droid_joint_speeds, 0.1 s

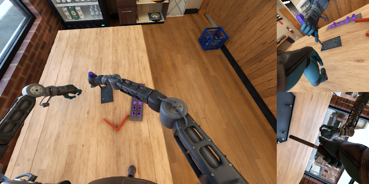R joints 68 -18 -98 43 -5 14 -2, 559 370 151, 73 62 -29, -64 77 0, 0, tips 65 95 79, 21 29 72, 5 27 64, -12 30 64. L joints -25 62 19 101 93 -62 -53, 421 479 72, 0 0 -100, -71 71 0, 3, tips 18 -34 107, 18 -60 108, 6 -43 74, -10 -40 66. Torso joints 326. Base. Head 7 66. Camera 219 7 707, 41 5 -91, 12 -99 0

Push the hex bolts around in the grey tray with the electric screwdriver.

[0.00, 0.00, 0.00, 0.00, 0.00, 0.00, 0.00, 1.00, 0.000, 0.000, 0.000, 0.000, 0.000, 0.000, 0.000, 0.000, 0.000, 0.000, 0.000, 0.000, 0.00, 0.00, 0.00, 0.00, 0.00, 0.00, 0.00, 0.97, 0.000, 0.000, 0.000, 0.000, 0.000, 0.000, 0.000, 0.000, 0.000, 0.000, 0.000, 0.000, 0.000, 0.000, 0.000, 0.00, 0.00, 0.00]
